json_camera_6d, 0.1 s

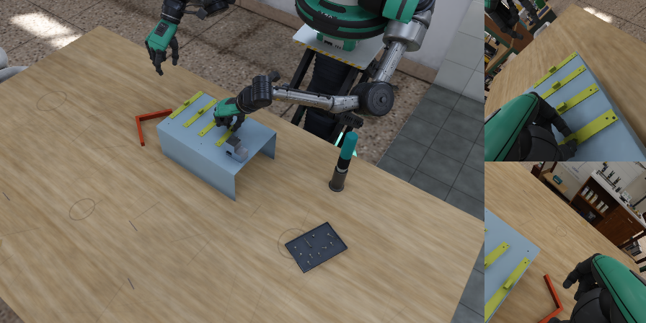R -232 -294 1220, 1 62 78, -60 63 -49, 29, tips 15 17 124, 15 77 125, 6 44 74, -10 40 66, -21 40 59. L -32 -104 1183, -1 65 76, 84 42 -34, 0, tips 16 -37 123, 16 -57 125, 7 -44 67, -10 -41 60, -21 -40 55. Base. Camera 1013, -1 -62 -78
{"right": {"position": [-0.232, -0.294, 1.220], "rotation": [0.798, 0.470, -0.377, -0.603, 0.628, -0.493], "gripper": 0.029, "thumb": [0.015, 0.017, 0.124], "index": [0.015, 0.077, 0.125], "middle": [0.006, 0.044, 0.074], "ring": [-0.010, 0.040, 0.066], "little": [-0.021, 0.040, 0.059]}, "left": {"position": [-0.032, -0.104, 1.183], "rotation": [0.542, -0.637, 0.548, 0.840, 0.421, -0.343], "gripper": 0.000, "thumb": [0.016, -0.037, 0.123], "index": [0.016, -0.057, 0.125], "middle": [0.007, -0.044, 0.067], "ring": [-0.010, -0.041, 0.060], "little": [-0.021, -0.040, 0.055]}, "base": [0.000, 0.000, 0.000]}

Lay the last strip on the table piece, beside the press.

{"right": {"position": [-0.232, -0.294, 1.220], "rotation": [0.798, 0.470, -0.377, -0.603, 0.628, -0.493], "gripper": 0.029, "thumb": [0.015, 0.017, 0.124], "index": [0.015, 0.076, 0.125], "middle": [0.006, 0.044, 0.074], "ring": [-0.010, 0.040, 0.066], "little": [-0.021, 0.040, 0.059]}, "left": {"position": [-0.032, -0.104, 1.183], "rotation": [0.542, -0.637, 0.548, 0.840, 0.420, -0.343], "gripper": 0.001, "thumb": [0.015, -0.040, 0.123], "index": [0.017, -0.054, 0.124], "middle": [0.007, -0.044, 0.067], "ring": [-0.010, -0.041, 0.060], "little": [-0.021, -0.040, 0.055]}, "base": [0.000, 0.000, 0.000]}
